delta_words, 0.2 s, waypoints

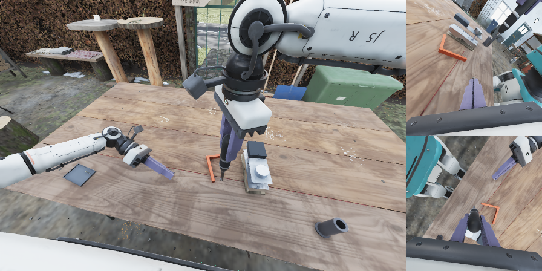R 64 289 218, 0 100 0, -28 0 96, 33. L -131 505 257, 80 50 -33, 10 -66 -74, 2. Base. Head 9 47. Camera 589, 0 73 68, 100 0 0

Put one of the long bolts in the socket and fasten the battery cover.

R up 1 close 33 L right 42 up 3 near 5 tipaway 12 cw 8 tipright 10 open 1 B500500500 E500500
